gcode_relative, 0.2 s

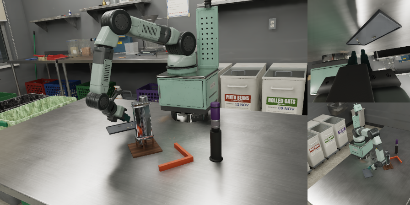R 270 -219 60, -77 -2 -64, 2 -100 0, 16. Camera 1164 505 480, -81 -50 -29, -50 86 -9

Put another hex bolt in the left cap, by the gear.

G91 G1 X-5.5 Y-0.7 Z-14.9 A0.2 B0.0 C0.3 S15.6
